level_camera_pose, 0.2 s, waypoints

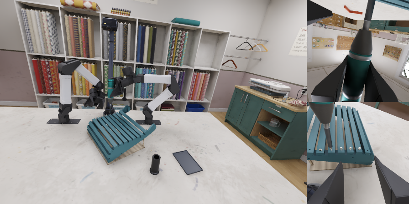R -334 412 860, 39 41 -83, -75 -38 -54, 62. L -248 320 836, -67 22 -71, 73 -2 -69, 37. Camera 556, 4 37 93, 99 -11 0
R417603465539541417425462446062 L438580459433522429573498431037

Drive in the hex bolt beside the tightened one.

L438580459434523429573498432027
